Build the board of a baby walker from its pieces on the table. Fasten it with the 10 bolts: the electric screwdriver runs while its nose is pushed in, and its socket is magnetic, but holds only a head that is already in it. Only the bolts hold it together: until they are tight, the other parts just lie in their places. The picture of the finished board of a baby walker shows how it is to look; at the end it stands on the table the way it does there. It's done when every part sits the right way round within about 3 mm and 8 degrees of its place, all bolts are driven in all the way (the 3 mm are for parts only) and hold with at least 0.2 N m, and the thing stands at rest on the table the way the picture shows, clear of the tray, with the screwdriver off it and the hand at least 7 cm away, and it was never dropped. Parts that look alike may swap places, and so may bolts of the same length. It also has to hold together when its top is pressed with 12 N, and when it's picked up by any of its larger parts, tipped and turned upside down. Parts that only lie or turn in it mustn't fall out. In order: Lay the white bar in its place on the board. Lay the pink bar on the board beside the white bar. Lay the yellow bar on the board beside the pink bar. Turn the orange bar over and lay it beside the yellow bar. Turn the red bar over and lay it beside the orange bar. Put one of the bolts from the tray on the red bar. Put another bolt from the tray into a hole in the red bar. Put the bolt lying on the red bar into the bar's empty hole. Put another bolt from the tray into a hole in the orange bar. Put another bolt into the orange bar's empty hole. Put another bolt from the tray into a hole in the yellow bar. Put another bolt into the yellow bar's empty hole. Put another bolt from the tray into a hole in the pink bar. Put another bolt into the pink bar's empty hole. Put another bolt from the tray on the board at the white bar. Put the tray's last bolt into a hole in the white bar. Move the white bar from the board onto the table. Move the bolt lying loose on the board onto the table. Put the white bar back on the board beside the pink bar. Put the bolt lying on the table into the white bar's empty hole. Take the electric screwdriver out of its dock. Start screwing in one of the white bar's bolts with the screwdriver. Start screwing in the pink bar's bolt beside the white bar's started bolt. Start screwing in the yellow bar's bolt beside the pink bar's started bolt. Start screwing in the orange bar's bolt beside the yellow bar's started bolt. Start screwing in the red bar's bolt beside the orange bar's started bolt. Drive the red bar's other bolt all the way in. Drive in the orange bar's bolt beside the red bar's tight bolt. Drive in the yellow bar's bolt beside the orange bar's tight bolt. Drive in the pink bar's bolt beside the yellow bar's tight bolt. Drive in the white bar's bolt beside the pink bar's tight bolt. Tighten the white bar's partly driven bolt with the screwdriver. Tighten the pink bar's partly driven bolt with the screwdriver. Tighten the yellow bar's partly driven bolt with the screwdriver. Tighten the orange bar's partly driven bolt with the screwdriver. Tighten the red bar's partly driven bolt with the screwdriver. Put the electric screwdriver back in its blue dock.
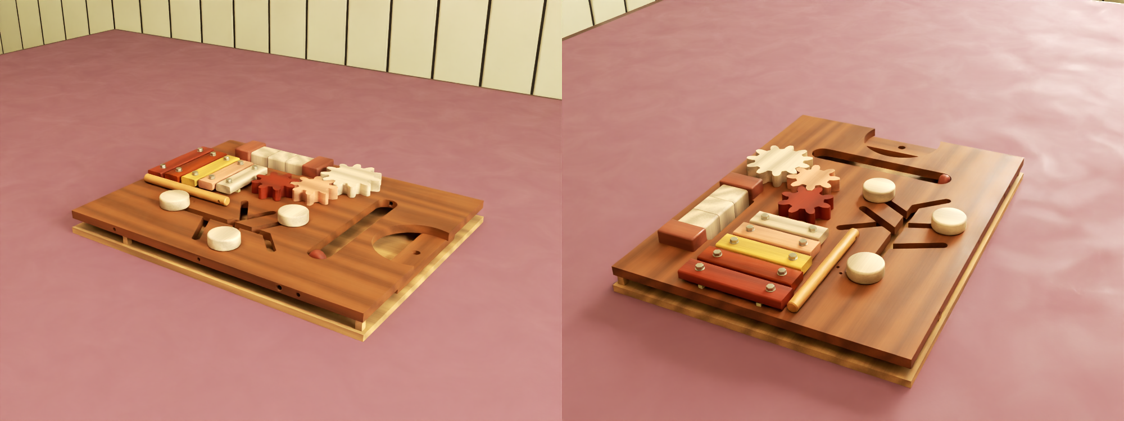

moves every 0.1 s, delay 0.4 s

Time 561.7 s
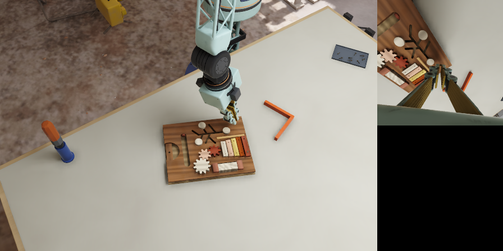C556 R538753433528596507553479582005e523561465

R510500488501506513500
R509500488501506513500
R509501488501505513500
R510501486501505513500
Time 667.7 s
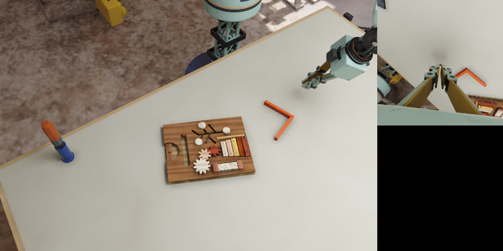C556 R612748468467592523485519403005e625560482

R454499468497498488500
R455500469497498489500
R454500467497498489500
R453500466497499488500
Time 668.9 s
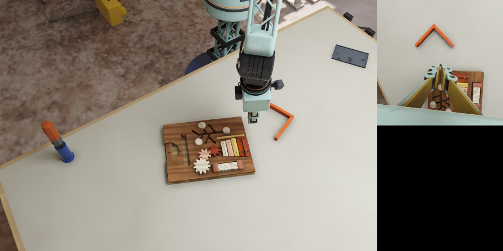C556 R554748427514598515502515401005e548558464

R489520490
R496517497
R500509500
R501504501
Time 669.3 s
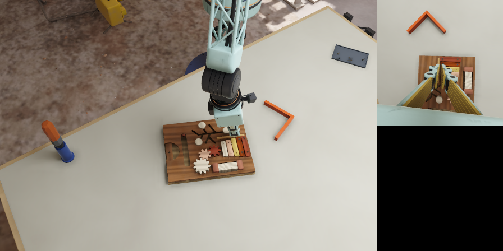C556 R538752416521597514503514401005e530567462

hold
hold
hold
hold
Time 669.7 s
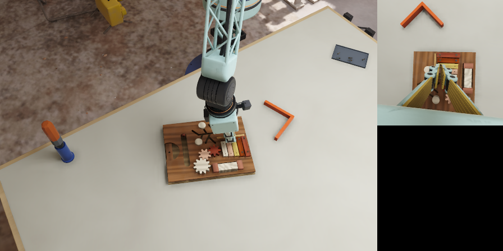C556 R536758415521597513503512401005e528573459

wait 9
R500501500
R499501500500500499500
R499501500
R500501500
hold
R500501500
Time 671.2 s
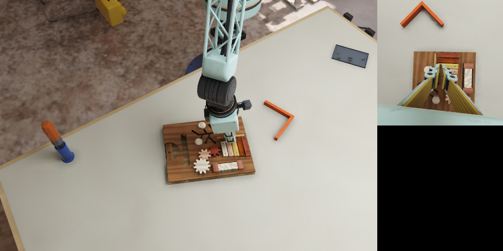C556 R536758415521597512503512401005e528573459

R500501500
hold
hold
R500500500
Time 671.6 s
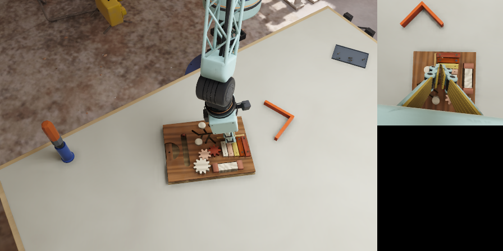C556 R536758415522597512503512401005e528573459

R500501500
hold
hold
R500501500
hold
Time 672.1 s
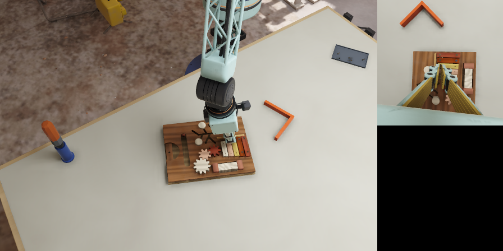C556 R536759415521597512503512401005e528573459

hold
R500502500
hold
R500501500
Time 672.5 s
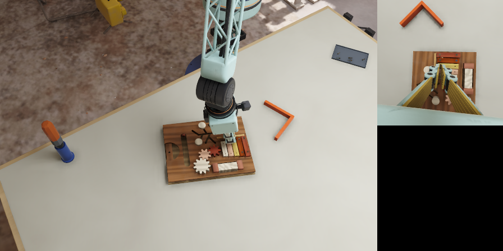C556 R536759415521597512503512401005e528574459

hold
hold
hold
hold
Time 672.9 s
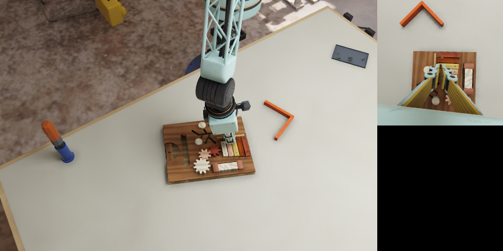C556 R536759415522597513503512401005e527574459

hold
hold
hold
hold
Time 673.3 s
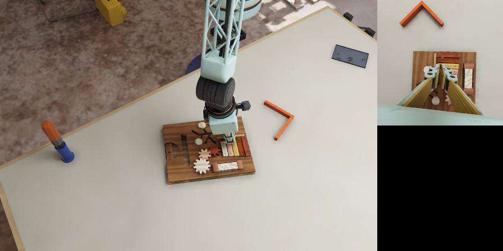C556 R536759415522597512503512401005e527574459

hold
hold
R500502500
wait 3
R500501500
hold
R500502500
hold
hold
R500501500
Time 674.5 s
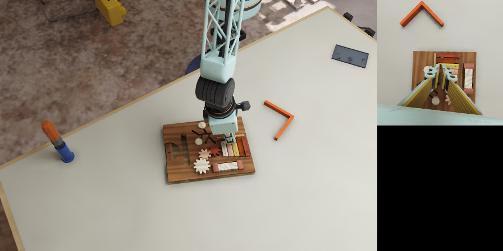C556 R536759415522597512503512401005e527574459

hold
hold
hold
hold
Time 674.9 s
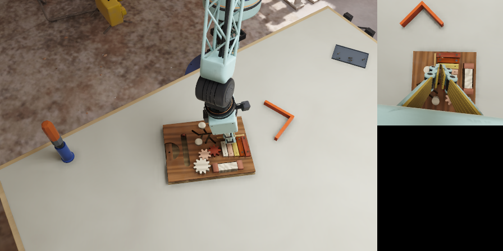C556 R536759415522597513503512401005e527574459

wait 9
R500499500
hold
R499500500
R499502500
hold
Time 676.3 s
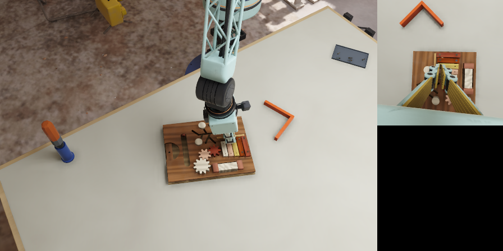C556 R536759415522597512503512401005e527574459

R500501500
hold
R500501500
hold
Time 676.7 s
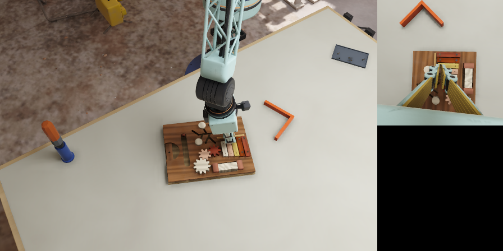C556 R536759415521597512503512401005e527574459

hold
hold
R500501500
hold
hold
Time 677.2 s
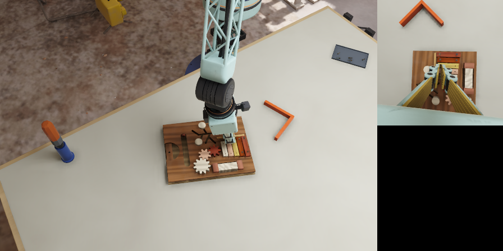C556 R536759415521597512503512401005e527574459

hold
hold
R500501500
hold
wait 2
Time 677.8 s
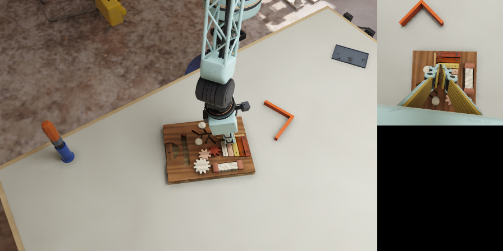C556 R536760415521597512503512401005e527574459

R500501500
hold
hold
hold
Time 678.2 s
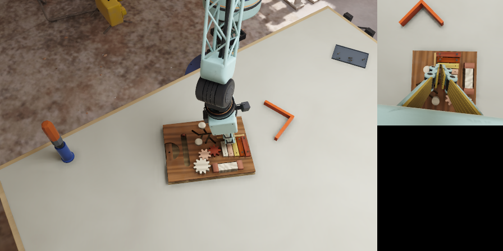C556 R536760415521597512503512401005e527574459

hold
hold
hold
hold
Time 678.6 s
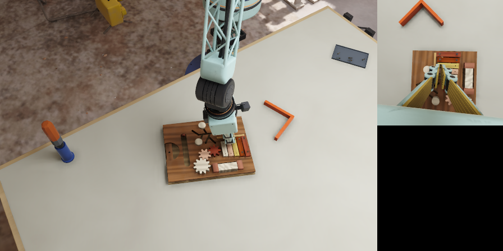C556 R536760415521597512503512401005e527574459

hold
hold
hold
hold
R501499500
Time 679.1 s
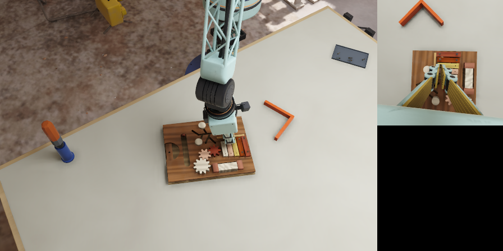C556 R536760415521597512503512401005e527574459

R501498500501500499500
R500499499
hold
hold
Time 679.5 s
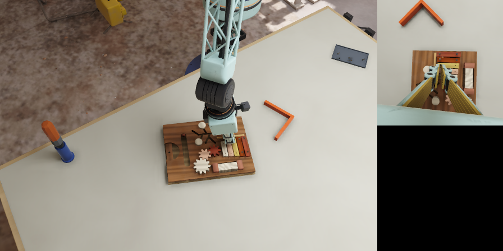C556 R536760415521597512503512401005e527574459

R500499500500500500514
R500499500500500500505
hold
hold
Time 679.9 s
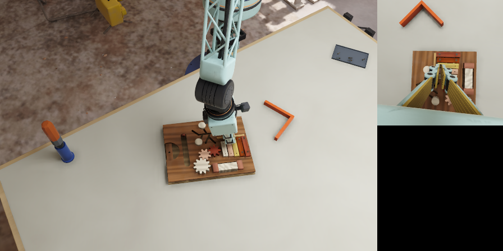C556 R536760415522597513503513401005e527575459

hold
hold
hold
hold
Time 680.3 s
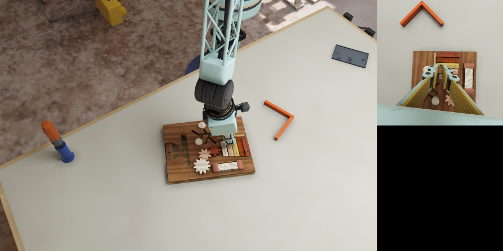C556 R536759415522597513503513401018e527575459

hold
hold
hold
hold
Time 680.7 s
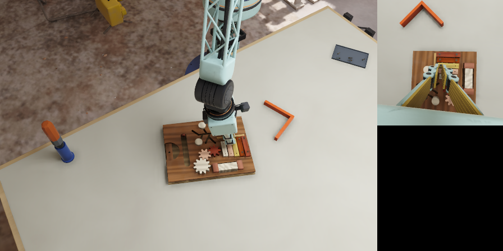C556 R536759415522597513503513401011e527575459

hold
hold
hold
hold
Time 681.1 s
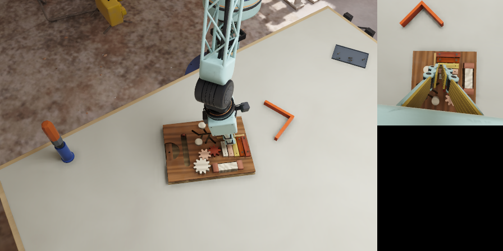C556 R536759415522597513503513401011e527575459

hold
hold
hold
hold
